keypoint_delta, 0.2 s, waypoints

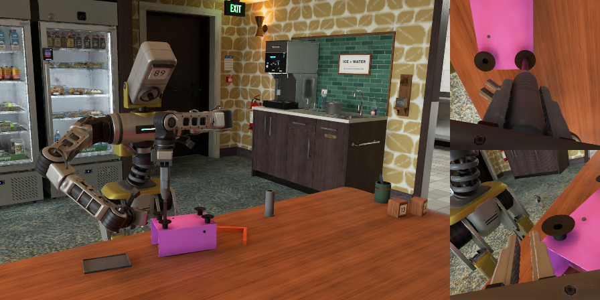R -280 511 1412, 24 22 95, 96 9 -27, 14. L -194 389 1356, -2 100 0, 12 0 -99, 32. Base. Camera 1411, 0 20 98, 100 -2 0

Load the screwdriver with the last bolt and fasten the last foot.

R500500500500500499500500499 L500503500499500510501500490
